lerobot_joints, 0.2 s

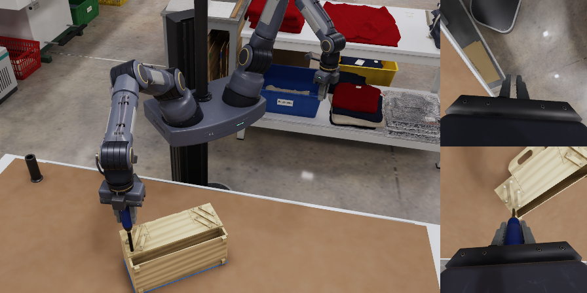R joints 36 45 7 43 -22 82 8, 524 -568 294, 0 0 -100, 62 79 0, 30. L joints -8 3 -23 116 -21 57 11, 344 330 312, 0 -1 -100, -26 97 -1, 11. Torso joints 594. Base. Camera 1339 -798 1186, -66 43 -62, 54 84 2
{"right_j1.pos": 35.5, "right_j2.pos": 45.0, "right_j3.pos": 7.1, "right_j4.pos": 43.2, "right_j5.pos": -22.4, "right_j6.pos": 81.9, "right_j7.pos": 8.3, "right_grip.pos": 27, "left_j1.pos": -7.9, "left_j2.pos": 3.3, "left_j3.pos": -22.9, "left_j4.pos": 116.2, "left_j5.pos": -21.2, "left_j6.pos": 57.4, "left_j7.pos": 11.2, "left_grip.pos": 10, "t1.pos": 594.0, "forward.pos": 0.0, "left.pos": 0.0, "turn_left.pos": 0.0}

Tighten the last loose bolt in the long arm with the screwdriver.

{"right_j1.pos": 35.6, "right_j2.pos": 45.3, "right_j3.pos": 7.0, "right_j4.pos": 43.4, "right_j5.pos": -22.4, "right_j6.pos": 81.5, "right_j7.pos": 8.4, "right_grip.pos": 0, "left_j1.pos": -7.9, "left_j2.pos": 3.3, "left_j3.pos": -22.8, "left_j4.pos": 116.1, "left_j5.pos": -21.2, "left_j6.pos": 57.5, "left_j7.pos": 11.2, "left_grip.pos": 10, "t1.pos": 593.7, "forward.pos": 0.0, "left.pos": 0.0, "turn_left.pos": 0.0}
